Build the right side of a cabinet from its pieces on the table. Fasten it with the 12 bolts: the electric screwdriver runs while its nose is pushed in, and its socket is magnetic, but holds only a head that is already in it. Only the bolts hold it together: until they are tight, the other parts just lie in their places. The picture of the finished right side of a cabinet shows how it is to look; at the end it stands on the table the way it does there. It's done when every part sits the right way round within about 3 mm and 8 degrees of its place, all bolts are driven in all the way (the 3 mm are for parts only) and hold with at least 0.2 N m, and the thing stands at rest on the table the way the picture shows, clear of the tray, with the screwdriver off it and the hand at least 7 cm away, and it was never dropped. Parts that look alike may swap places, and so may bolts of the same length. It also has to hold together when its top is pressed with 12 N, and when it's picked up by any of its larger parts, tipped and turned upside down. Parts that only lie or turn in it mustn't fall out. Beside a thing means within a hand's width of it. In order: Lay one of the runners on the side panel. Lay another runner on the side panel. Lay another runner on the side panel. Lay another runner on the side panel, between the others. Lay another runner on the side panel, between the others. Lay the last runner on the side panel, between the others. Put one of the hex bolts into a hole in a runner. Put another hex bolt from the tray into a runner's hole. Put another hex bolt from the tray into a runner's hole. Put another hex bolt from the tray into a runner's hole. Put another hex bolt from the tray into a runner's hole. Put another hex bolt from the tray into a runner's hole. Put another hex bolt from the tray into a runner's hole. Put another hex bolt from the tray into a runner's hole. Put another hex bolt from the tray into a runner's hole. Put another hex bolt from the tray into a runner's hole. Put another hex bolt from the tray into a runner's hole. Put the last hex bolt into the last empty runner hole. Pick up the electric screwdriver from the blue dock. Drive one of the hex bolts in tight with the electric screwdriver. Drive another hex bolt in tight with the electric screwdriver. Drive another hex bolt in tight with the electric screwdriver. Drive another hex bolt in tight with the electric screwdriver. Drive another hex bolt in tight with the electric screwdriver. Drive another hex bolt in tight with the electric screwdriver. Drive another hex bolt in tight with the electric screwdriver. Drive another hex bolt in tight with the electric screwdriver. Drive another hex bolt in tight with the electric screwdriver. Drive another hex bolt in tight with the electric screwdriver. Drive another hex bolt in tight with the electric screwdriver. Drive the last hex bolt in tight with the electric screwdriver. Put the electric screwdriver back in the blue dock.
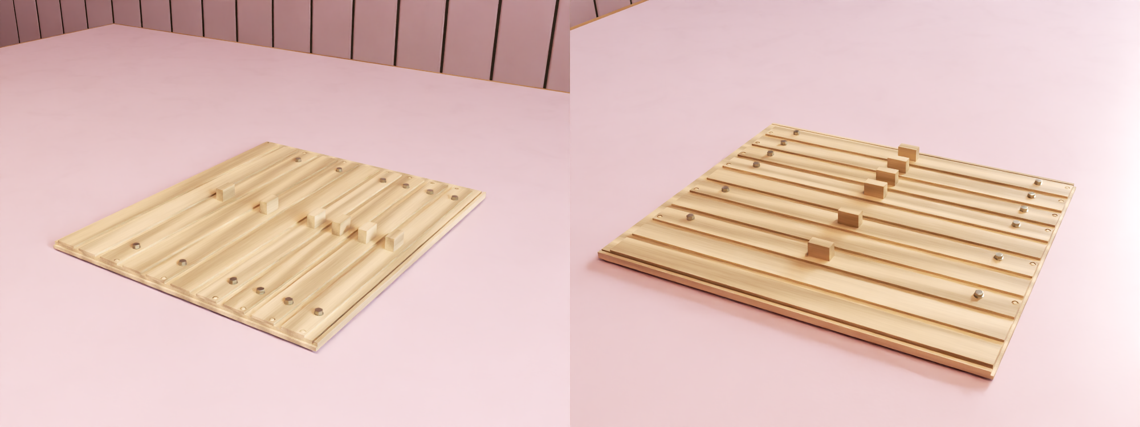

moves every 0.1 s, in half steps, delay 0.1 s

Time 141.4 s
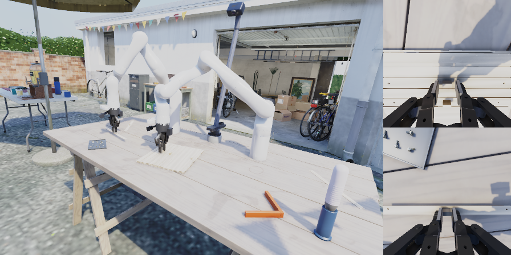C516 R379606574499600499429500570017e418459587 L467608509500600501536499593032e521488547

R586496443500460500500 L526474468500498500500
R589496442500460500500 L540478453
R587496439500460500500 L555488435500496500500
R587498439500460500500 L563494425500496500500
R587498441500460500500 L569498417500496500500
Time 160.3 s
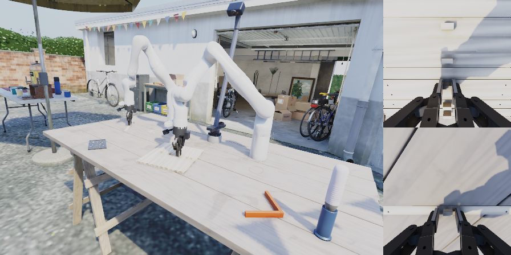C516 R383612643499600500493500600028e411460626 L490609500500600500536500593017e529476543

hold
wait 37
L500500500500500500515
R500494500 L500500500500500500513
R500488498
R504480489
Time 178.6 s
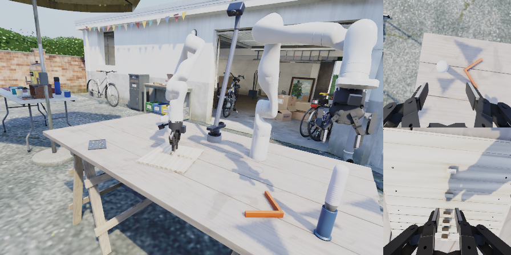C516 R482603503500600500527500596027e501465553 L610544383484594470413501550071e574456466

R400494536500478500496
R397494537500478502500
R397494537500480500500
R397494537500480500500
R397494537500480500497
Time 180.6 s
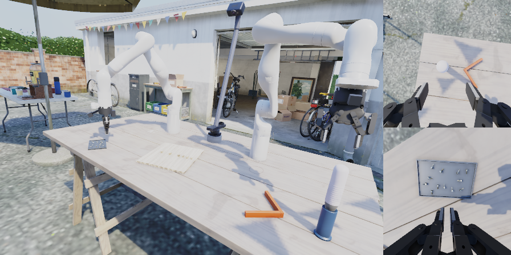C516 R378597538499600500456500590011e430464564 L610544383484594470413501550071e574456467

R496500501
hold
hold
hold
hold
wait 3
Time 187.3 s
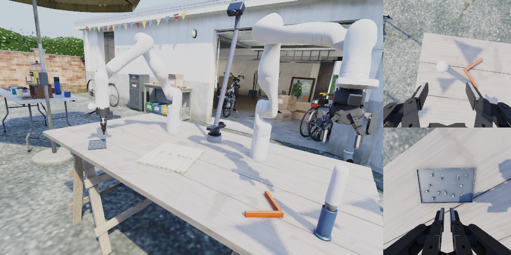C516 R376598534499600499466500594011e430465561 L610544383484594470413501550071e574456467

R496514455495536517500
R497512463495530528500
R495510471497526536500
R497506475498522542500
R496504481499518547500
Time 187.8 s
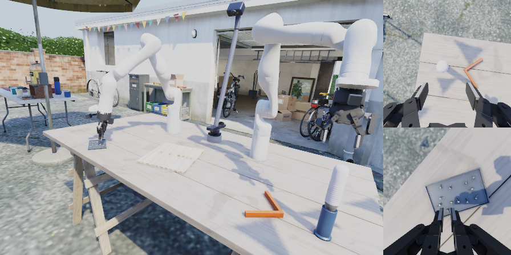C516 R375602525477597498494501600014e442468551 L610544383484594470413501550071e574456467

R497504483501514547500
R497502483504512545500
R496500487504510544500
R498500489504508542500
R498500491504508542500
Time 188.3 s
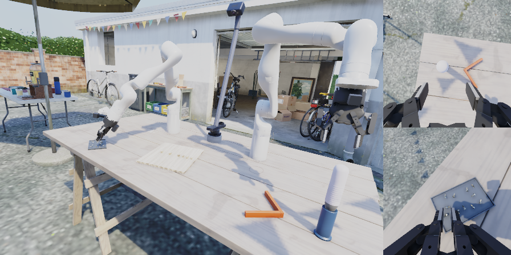C516 R374602521442581503506501600014e473480533 L610544383484594470413501550071e574456467

R497502493506508542500
R496504491507508540500
R496506491505506536500
R497508493505506529500
R500512498504504521500
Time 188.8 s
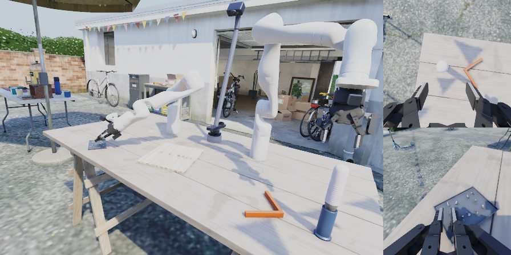C516 R374603518419558510513502599014e505515520 L610544383484594470413501550071e574456467

R500512498504502511500
R498510498503500505500
hold
hold
hold
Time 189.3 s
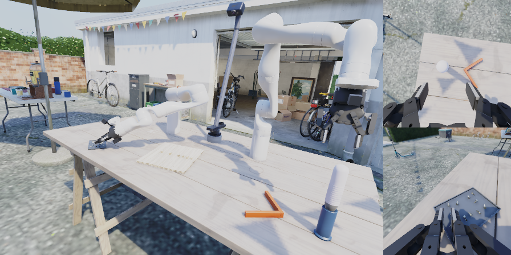C516 R374605518415551512514501599014e512531519 L610544383484594470413501550071e574456467

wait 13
R500502502
R493504503
R487508504
R477512506500498502500
R470516507500496502500
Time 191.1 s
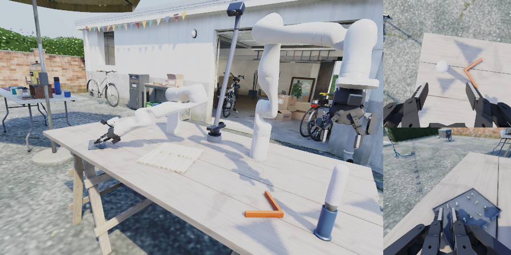C516 R372606518415551512514501599014e511531519 L610544383484594470413501550071e574456467

R469518510500496500500
R477516506
R483512503
R487510502
R494508501
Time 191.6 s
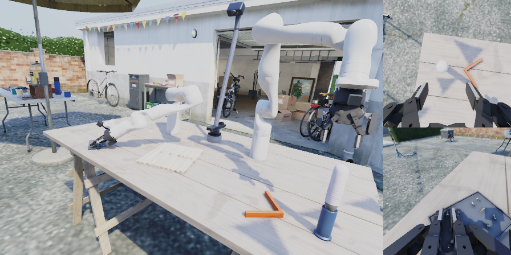C516 R365610520414551510512501599014e504533516 L610544383484594470413501550071e574456467

hold
R500502500
R500502500500500500493
R500502500500500500493
R500502500500500500493
R500502500500500500494
R502498500
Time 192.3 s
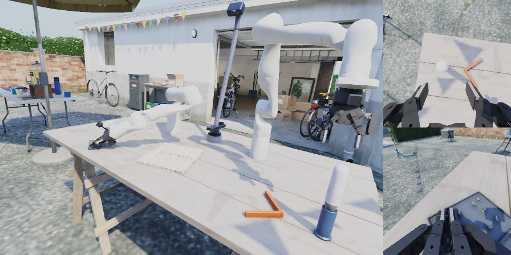C516 R365611520414550510512501599007e503534516 L610544383484594470413501550071e574456467

hold
R500502500
hold
hold
hold
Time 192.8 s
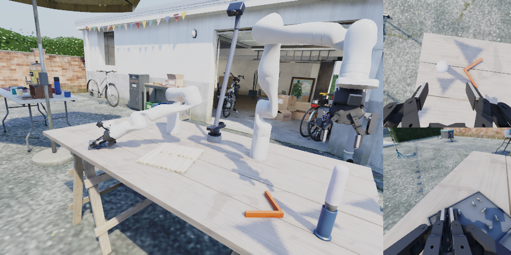C516 R365611520414550510512501599006e503534516 L610544383484594470413501550071e574456467

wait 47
R500500500
R502496500
R511490498500500498500
R524484492499500496500
R538482485498500491500
R555482480498500487500
R573484469497500481500
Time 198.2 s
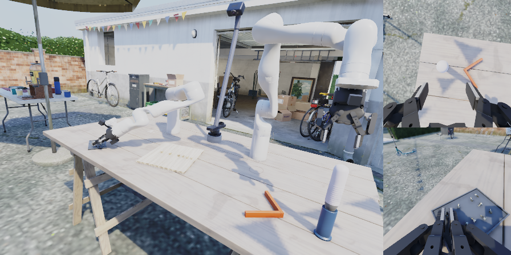C516 R371608518417554509512501599006e506528517 L610544383484594470413501550071e574456467

R587488462497500475500
R591492458497500471500
R594492457495500471500
R594492455496500469500
R595490453496500469500
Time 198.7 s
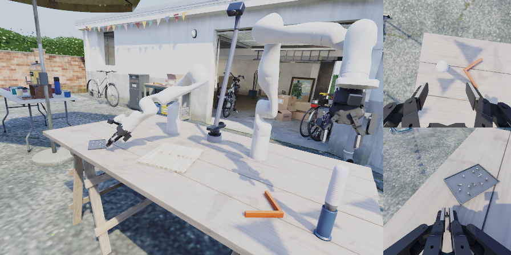C516 R394605508431572507512501599006e511507525 L610544383484594470413501550071e574456467

R596490453496502469500e496442530
R598492454496502469500
R596492453496500469500
R596492453496500469500
R596494453496500469500
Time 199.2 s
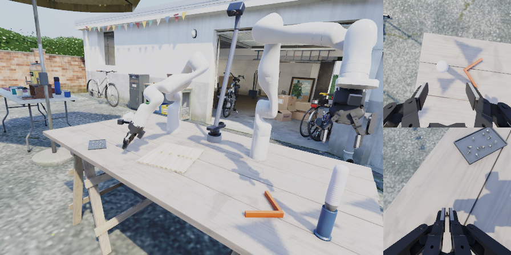C516 R420603497454589504512501599006e510491533 L610544383484594470413501550071e574456467

R595492453496500469500
R595492453496502469500
R596492453496502469500
R596494455496500469500
R595492453496500469500e478490500
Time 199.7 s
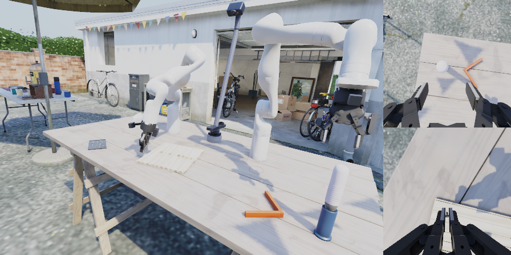C516 R446601486479598502512501599006e505483537 L610544383484594470413501550071e574456467

R596492453496500469500
R596492455496500467500
R592494456496500469500
R585498459495500471500
R576506466497502475500
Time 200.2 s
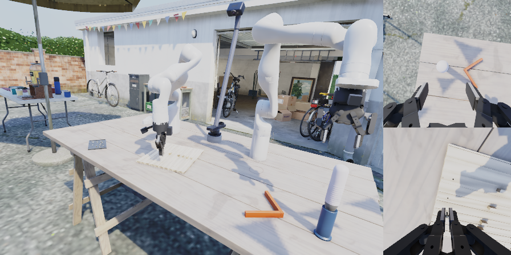C516 R472599474507600499512500599006e499481536 L610544383484594470413501550071e574456467

R554514474497502481500
R536518482498500487500e494516487
R514518492
R503514496
R500508500498500498500
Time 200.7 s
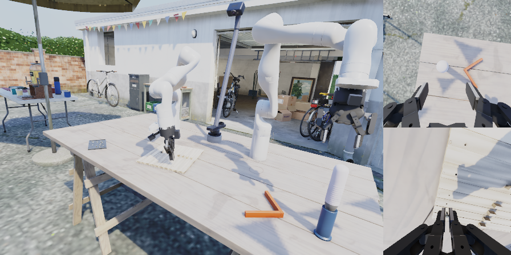C516 R483602470518598498512500599006e497484533 L610544383484594470413501550071e574456467

hold
hold
R500500500
hold
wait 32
R500508500
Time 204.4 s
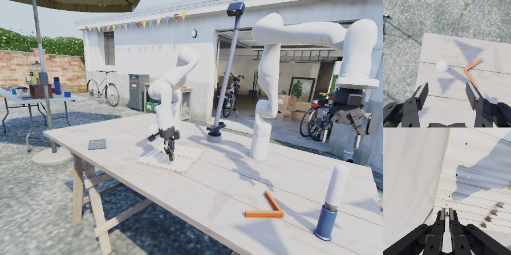C516 R483603470519598497512501599006e497485533 L610544383484594470413501550071e574456467

R500514500
R502522500
R502524498
R500520500
R498512500
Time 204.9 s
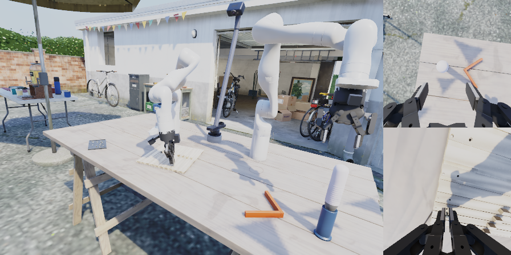C516 R483608470519598497512500599006e497487531 L610544383484594470413501550071e574456467

R498506500
hold
R498502502
R496500499
hold
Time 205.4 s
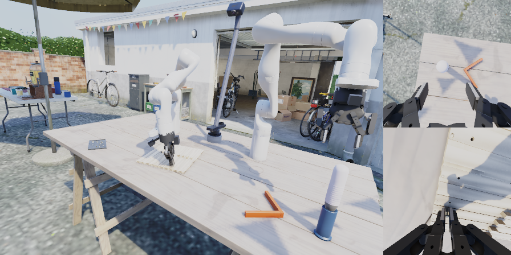C516 R483609470519598497512500599006e496488531 L610544383484594470413501550071e574456467

hold
R502502498
hold
R504500499
R504500501
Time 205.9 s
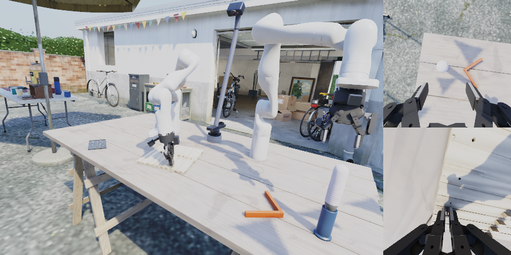C516 R483609469519598497512500599006e496488530 L610544383484594470413501550071e574456467

R502500502
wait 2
R498500500
hold
R498502500
hold
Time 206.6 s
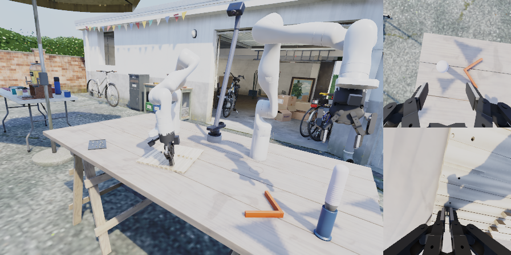C516 R483609470519598497512501599006e496488531 L610544383484594470413501550071e574456467

R500502500
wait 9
R500500500
R500498502
hold
hold
R498500498
hold
R498500498
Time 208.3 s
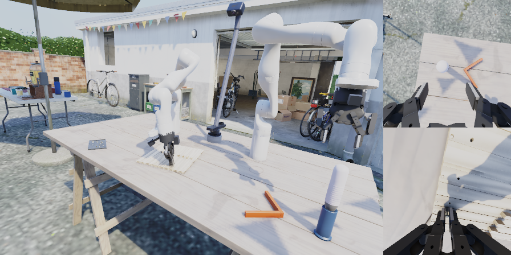C516 R483609470519598497512501599006e496487531 L610544383484594470413501550071e574456467

R500500498
R502500498
R502502498
R504500499
R504500501
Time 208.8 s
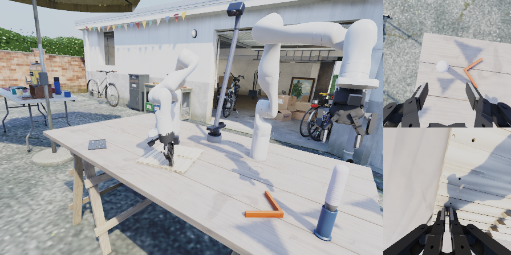C516 R483609469519598497512500599006e496488530 L610544383484594470413501550071e574456467

hold
R502500502
R500500502
R500500502
R498500502
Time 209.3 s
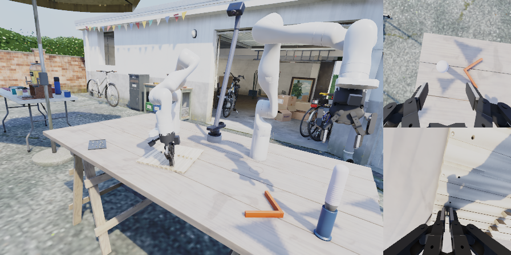C516 R483610470519598497512501599006e496488531 L610544383484594470413501550071e574456467

hold
R496502499
hold
R498502498
R500504498
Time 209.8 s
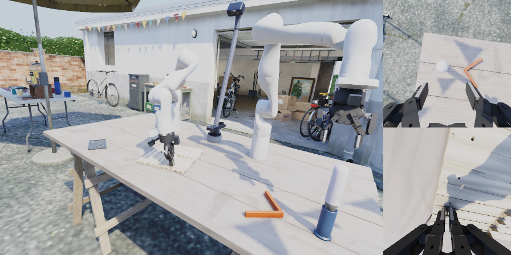C516 R483610470519598497512501599006e496488531 L610544383484594470413501550071e574456467

hold
R500504500
hold
hold
hold
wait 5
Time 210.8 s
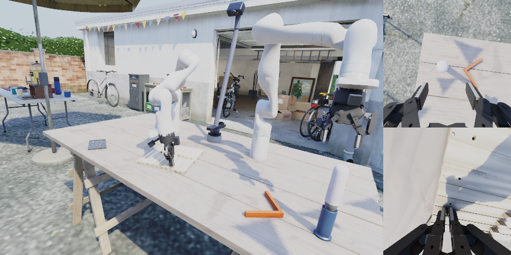C516 R483610470519598497512500599006e496488530 L610544383484594470413501550071e574456467

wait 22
R500500500500500500507
hold
hold
hold
hold
R500496500
R500488500
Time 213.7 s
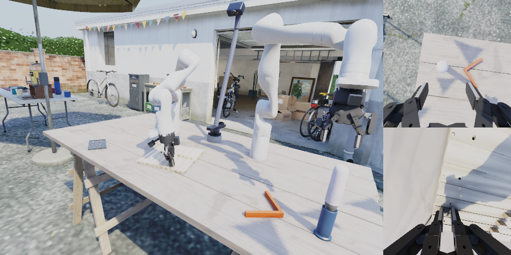C516 R483610470519598497512500599014e496488530 L610544383484594470413501550071e574456467

R498478500
R493474503502500502500
R479472512501502506500
R462474519502504513500e517484516
R437484529503504519500
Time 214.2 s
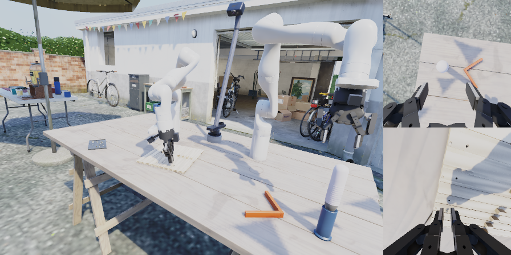C516 R481605471517598497513500599014e497485533 L610544383484594470413501550071e574456467

R423496538506506523500
R408498544505506527500
R405500547505506529500
R405500549507506530500
R405500549507508530500
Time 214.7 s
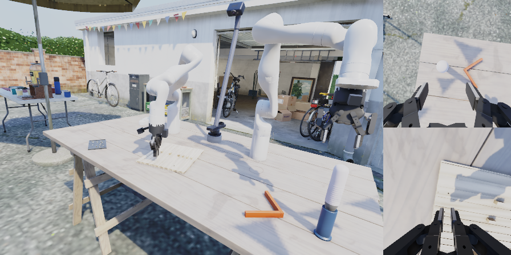C516 R460603480496600500518501598014e501482536 L610544383484594470413501550071e574456466

R403500549507508530500e527520495
R403502551509506530500
R403502551509506530500
R405502547509506530500
R405502547509508530500
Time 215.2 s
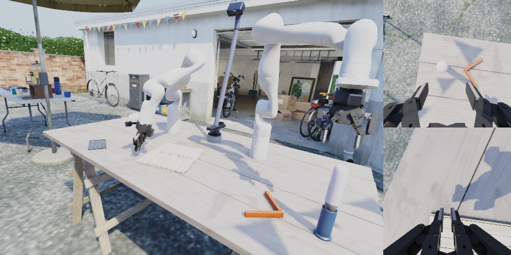C516 R434602493470595506524501597014e506486535 L610544383484594470413501550071e574456467

R405500547509508528500
R405498547509506528500
R403498551511506529500
R405500551510508531500
R405500551510508531500
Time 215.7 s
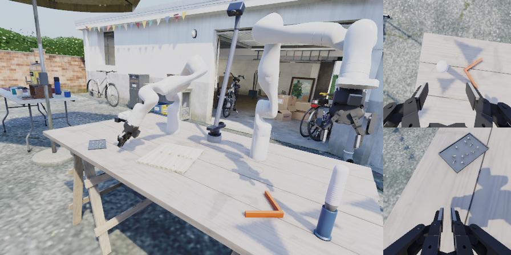C516 R409602505448584516530501595014e508497529 L610544383484594470413501550071e574456467

R405500549509506528500e498578467
R404498547511506529500
R410502544511506527500
R419506540510506524500
R433510532506504520500
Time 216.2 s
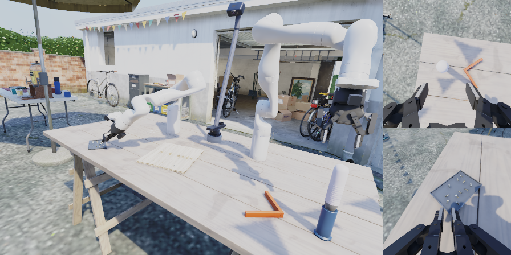C516 R383602517430566526536501593014e507517520 L610544383484594470413501550071e574456467

R453514524506502513500
R475512514504502509500
R489512506
hold
hold
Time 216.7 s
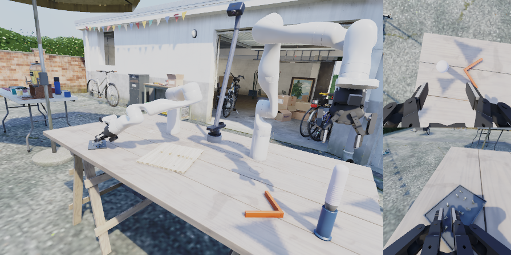C516 R372605522424557531538501592014e503530516 L610544383484594470413501550071e574456467

hold
hold
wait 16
R496502501
R491506504
R482514511500498500500
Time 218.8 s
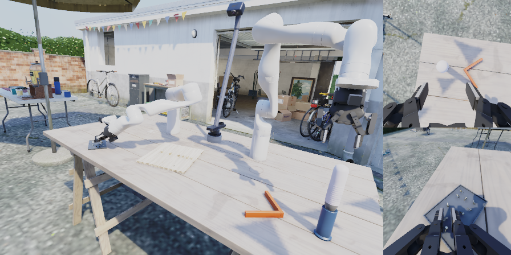C516 R371605522424557531538501592014e503530516 L610544383484594470413501550071e574456467

R475518514500496500500
R475518514
R478516510
R482516507500498500500
R487512506
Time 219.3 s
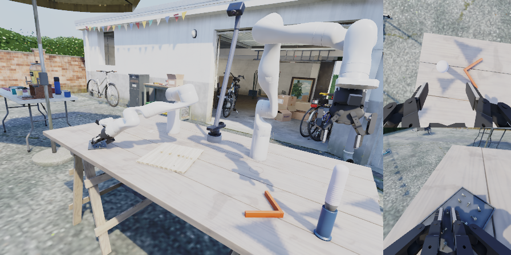C516 R365609525423557530537501593014e498532514 L610544383484594470413501550071e574456467

R493508503
R498504502
R500502500
R500502500500500500493
R500502500500500500493
R500502500500500500493
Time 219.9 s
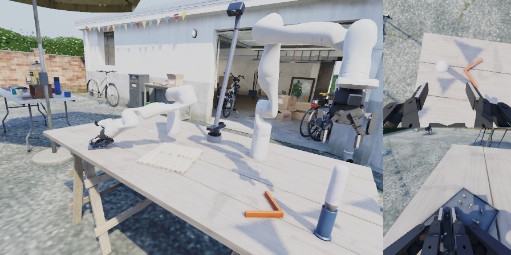C516 R364611526423557529536501593013e496533514 L610544383484594470413501550071e574456467

hold
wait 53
R502500500
R504496499
R513488494498500498500
R525480486497500495500
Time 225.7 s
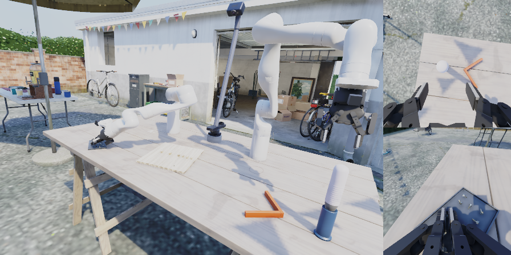C516 R364611526423557530536501593006e497533514 L610544383484594470413501550071e574456467

R543476478496500491500
R563480471495500485500
R579484460492500480500
R590488454490500476500
R597492449489500473500
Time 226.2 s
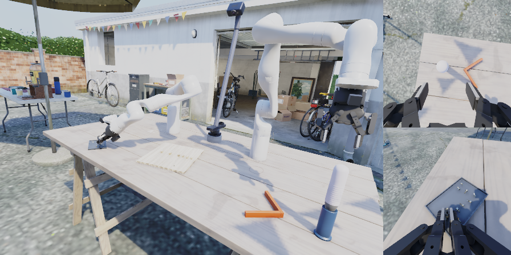C516 R378606520429566526536501593006e502519518 L610544383484594470413501550071e574456467

R599492450489502471500
R601492452489502471500
R602492448489500471500
R602494448489500471500
R600492448489500471500
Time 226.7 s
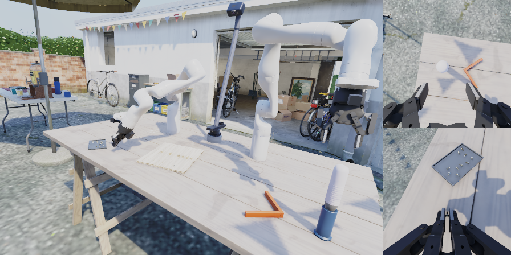C516 R404604507448583519536501593006e506500526 L610544383484594470413501550071e574456467

R602492448489500471500
R602492448487500471500e494462521
R602492448488502469500
R597492449489500471500
R599492450489500471500
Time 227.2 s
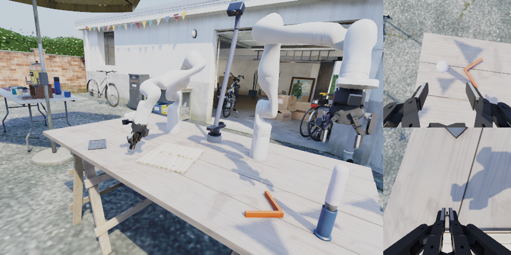C516 R432602494471595510537501593006e505488533 L610544383484594470413501550071e574456467

R601492450487500471500
R600490448487500471500
R599492450490500469500
R595496451489502471500e485492501
R588500454489502473500
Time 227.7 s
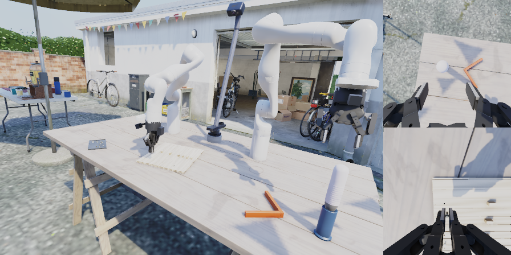C516 R459600482496600501536500593006e502482537 L610544383484594470413501550071e574456467

R577508460490500478500
R557512470491500482500
R534518480494500489500
R516518491497500493500
R505514497
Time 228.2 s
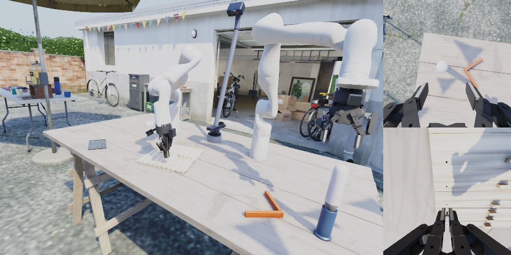C516 R477602473514599494537501593006e500482536 L610544383484594470413501550071e574456467

R498506500
hold
hold
R500500500
hold
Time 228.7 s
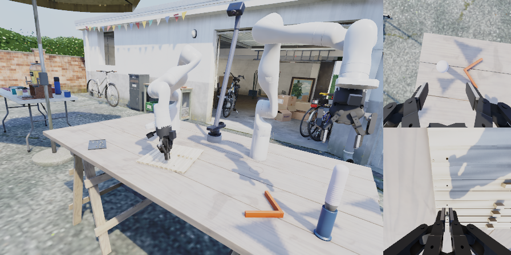C516 R478603472515599493537501593006e499483535 L610544383484594470413501550071e574456467

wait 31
R500502500
R500508500
R500516500
R500524500
R500524500
R502518500e507514493
